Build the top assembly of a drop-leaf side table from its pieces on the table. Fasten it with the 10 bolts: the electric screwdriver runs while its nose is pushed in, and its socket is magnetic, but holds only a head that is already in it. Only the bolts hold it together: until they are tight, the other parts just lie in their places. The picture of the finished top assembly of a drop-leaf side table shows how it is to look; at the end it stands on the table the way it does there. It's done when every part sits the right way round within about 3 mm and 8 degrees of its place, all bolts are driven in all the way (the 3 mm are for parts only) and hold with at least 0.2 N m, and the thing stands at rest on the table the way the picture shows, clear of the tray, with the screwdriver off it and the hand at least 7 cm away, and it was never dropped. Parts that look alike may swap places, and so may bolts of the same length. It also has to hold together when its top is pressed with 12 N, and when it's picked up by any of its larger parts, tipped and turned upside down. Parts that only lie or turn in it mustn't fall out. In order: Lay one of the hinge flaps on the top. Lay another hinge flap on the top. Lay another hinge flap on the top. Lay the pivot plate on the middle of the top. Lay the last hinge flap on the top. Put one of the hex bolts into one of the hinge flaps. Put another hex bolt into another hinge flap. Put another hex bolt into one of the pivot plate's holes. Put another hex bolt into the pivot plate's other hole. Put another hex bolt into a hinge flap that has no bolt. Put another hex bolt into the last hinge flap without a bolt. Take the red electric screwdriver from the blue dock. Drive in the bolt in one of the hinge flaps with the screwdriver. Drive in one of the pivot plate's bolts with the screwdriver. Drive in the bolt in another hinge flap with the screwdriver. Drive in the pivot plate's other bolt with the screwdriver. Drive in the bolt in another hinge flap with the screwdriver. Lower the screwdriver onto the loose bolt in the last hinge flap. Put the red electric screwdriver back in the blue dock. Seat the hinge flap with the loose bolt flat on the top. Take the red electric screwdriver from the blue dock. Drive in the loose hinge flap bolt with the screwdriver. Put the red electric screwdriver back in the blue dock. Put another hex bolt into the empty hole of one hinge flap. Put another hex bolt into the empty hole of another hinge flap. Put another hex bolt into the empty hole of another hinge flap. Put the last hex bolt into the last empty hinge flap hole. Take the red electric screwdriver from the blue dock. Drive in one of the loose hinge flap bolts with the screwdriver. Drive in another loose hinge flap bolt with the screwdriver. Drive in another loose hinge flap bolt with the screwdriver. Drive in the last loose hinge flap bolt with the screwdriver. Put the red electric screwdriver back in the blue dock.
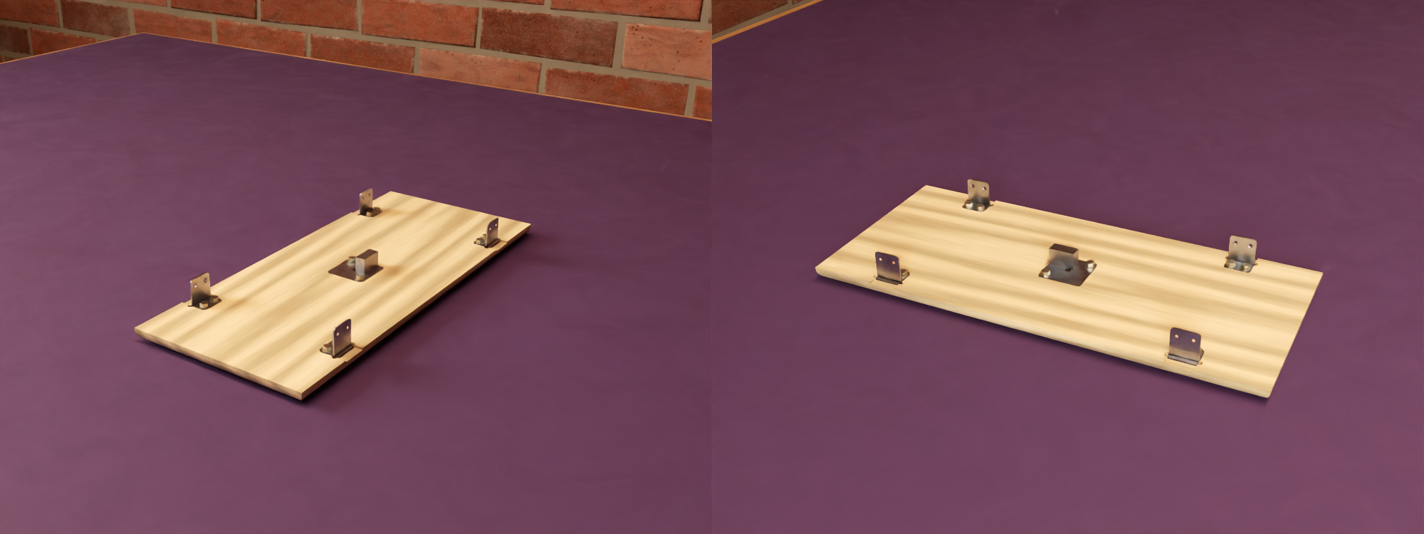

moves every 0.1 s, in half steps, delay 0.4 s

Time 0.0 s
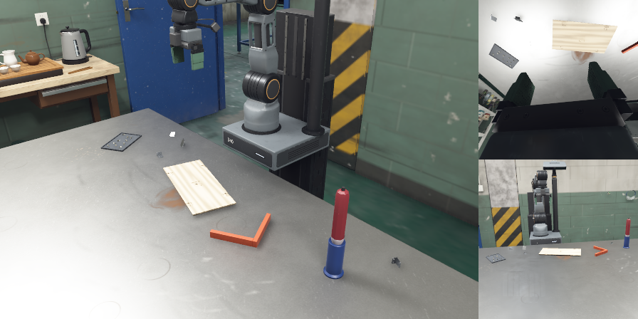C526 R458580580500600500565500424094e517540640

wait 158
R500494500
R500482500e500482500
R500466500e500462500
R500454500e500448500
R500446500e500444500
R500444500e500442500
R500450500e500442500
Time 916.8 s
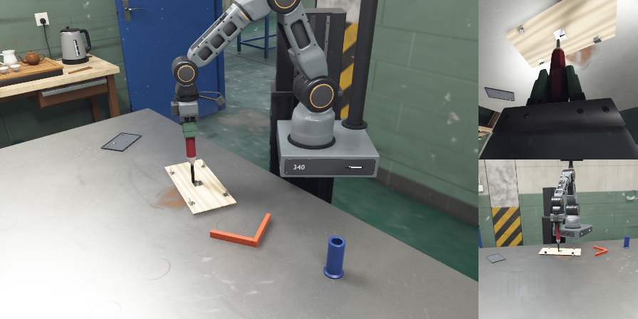C526 R460625549500600500521500402029e527527565

hold
hold
hold
hold
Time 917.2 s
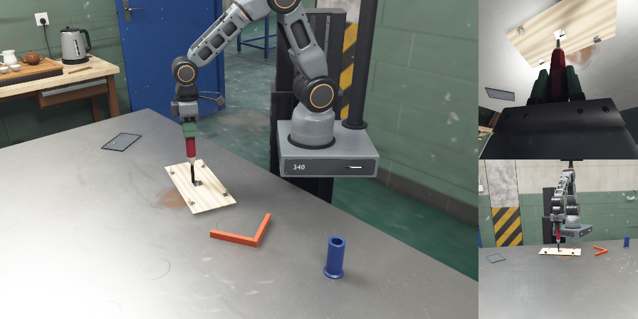C526 R460625549500600500520500402029e527527565

hold
hold
hold
hold
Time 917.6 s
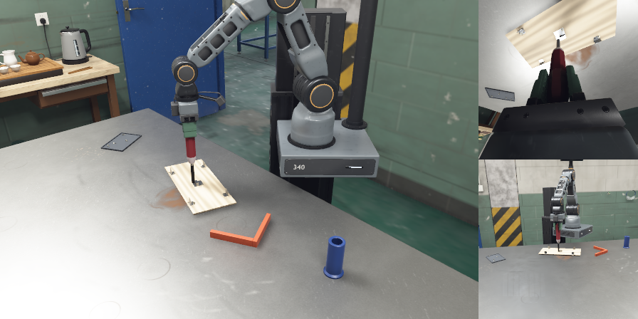C526 R460625549500600500520500402029e527527565

hold
hold
hold
R501516498
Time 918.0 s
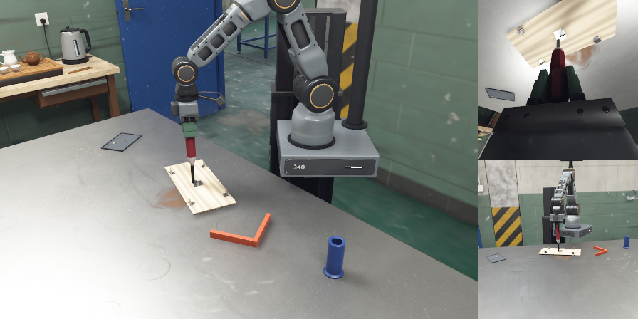C526 R460625549500600500520500402029e527527565

R501512498
R501508498
R500502500
R500496500
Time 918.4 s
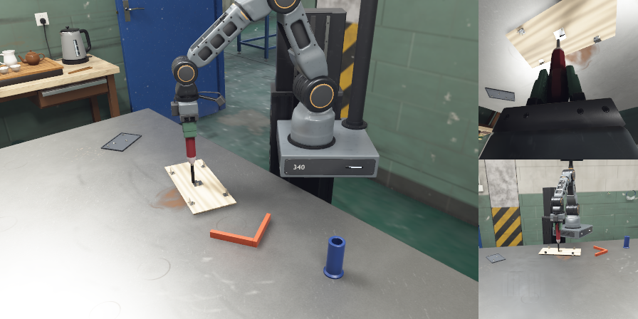C526 R460625549500600500520500402029e528527565

R498496499
R497498503497500500500
R495500506496500499500
R493498515490500497500
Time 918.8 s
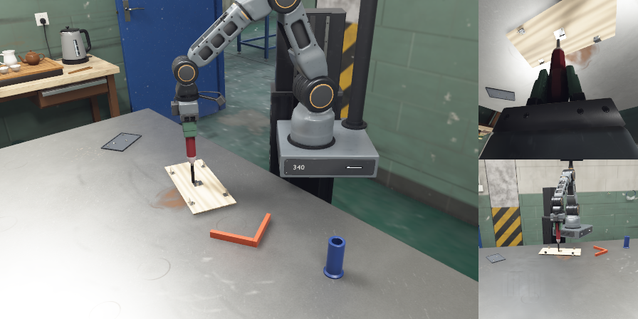C526 R460624549500600500520500402029e528527565

R490498521487500494500
R487500525482500493500
R483500530481500492500
R480502536479502490500
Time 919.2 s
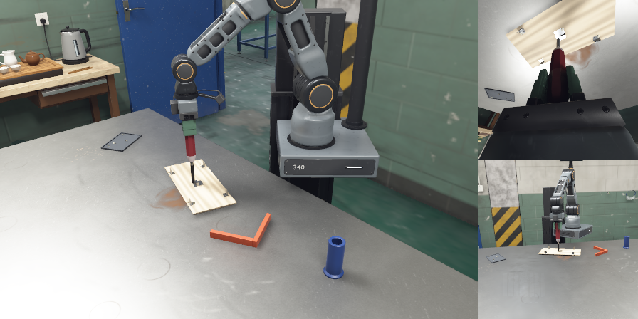C526 R459624551502600496521496402029e527527566

R482504540478502489500
R485508537478500489500
R484510534479500490500
R486510530482500490500
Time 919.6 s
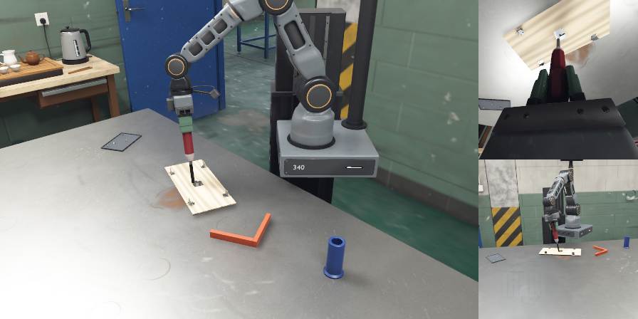C526 R456625556508598483520482404029e524528569

R488508527484500491500
R492506519488500493500
R495506512493500496500
R499502504496500499500
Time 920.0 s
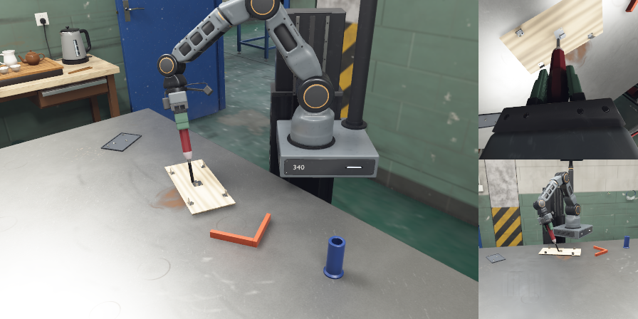C526 R453627564516592465517463409029e514533575

R502498501498500499500
R500494500
R500492500
R500494500498500499500
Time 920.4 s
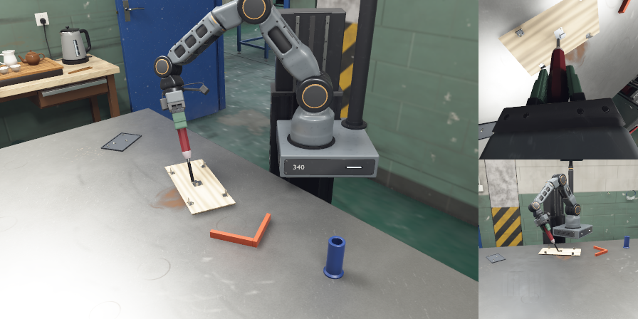C526 R451628567519589459515456411029e511536578

hold
hold
hold
hold
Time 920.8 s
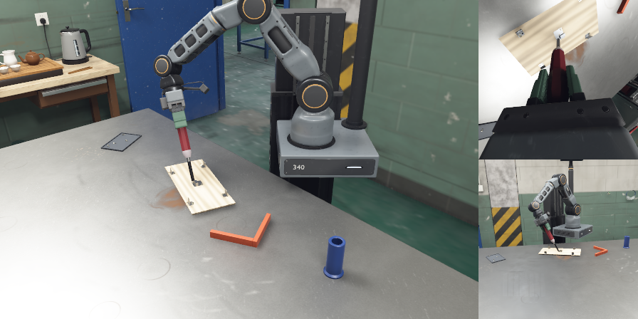C526 R451627567520589459515456411029e511536578

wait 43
R502494501
R502490501
R503480503
R506468505503502503500
R519462521515512507500
R538468545535526514500
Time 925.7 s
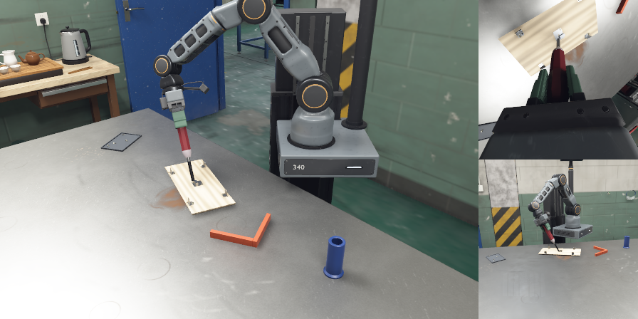C526 R451627567520589459515456412029e512536578

R549474557547532516500
R548480551547530513500
R537484539539524509500
R525488526526516506500
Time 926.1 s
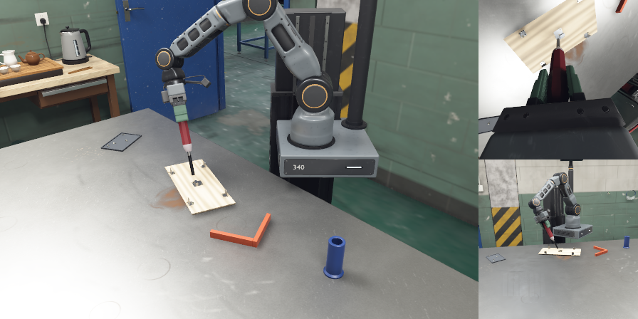C526 R453622569516591463513461409029e517532577

R513492516515508504500
R505496507
hold
hold
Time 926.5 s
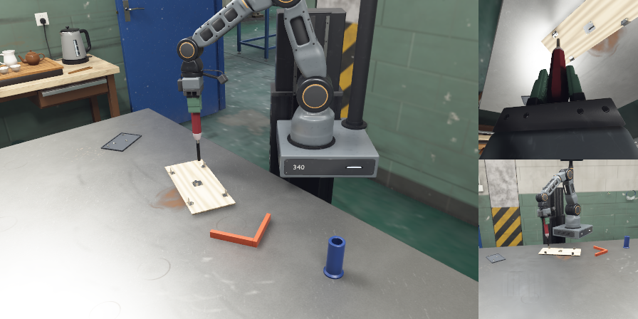C526 R463617581500600495493495400028e536524574

hold
hold
hold
hold
hold
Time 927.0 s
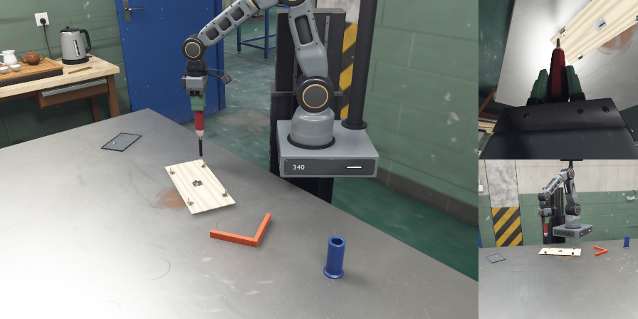C526 R464616582499600499491499400029e537523574

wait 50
R501498496
R502500491501502498500
R501504483
R499508476500500500500
R500514482
R501518490
R500516497
R500508500
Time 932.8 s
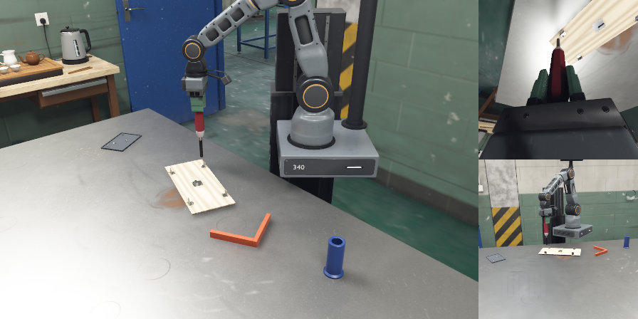C526 R465617579500600500491500400029e537524573

R502502501
hold
hold
hold
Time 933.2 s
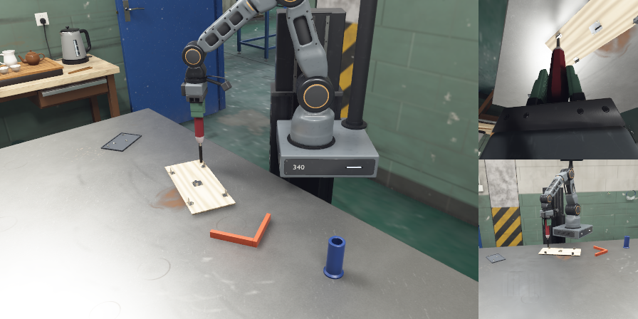C526 R464621577499600500491500400029e535524573

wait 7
R500500500
R501500498
R503502500
R501502498
R500504500
